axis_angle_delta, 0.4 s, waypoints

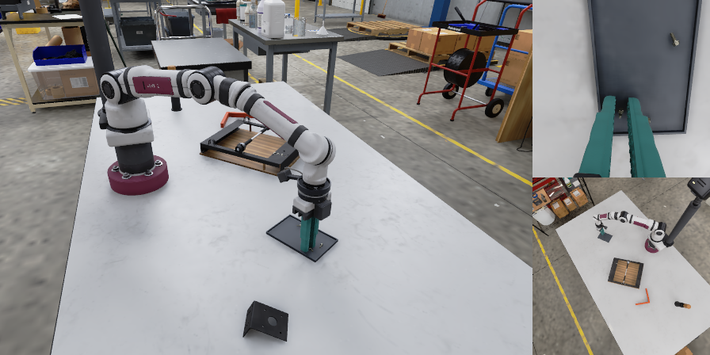R 357 -440 16, 0 0 -100, 93 37 0, 12. Camera 53 -998 575, 29 81 -52, 94 -33 1

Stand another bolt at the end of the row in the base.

position: 0.1 0.0 0.0; gripper: 0.9
